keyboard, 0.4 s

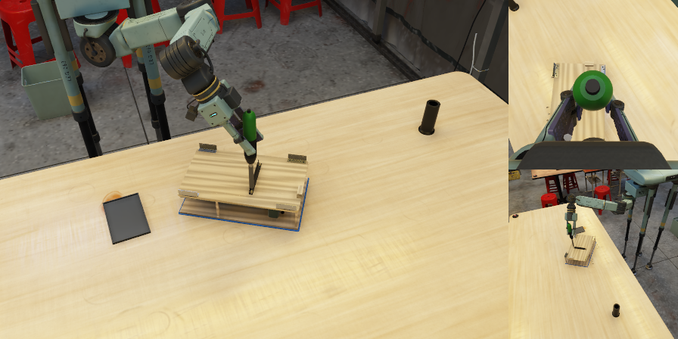R -30 719 863, 54 84 -10, -18 0 -98, 30. Base. Camera 1713, -2 68 73, 100 3 0

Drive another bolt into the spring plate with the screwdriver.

> r3 w1 e6 x29
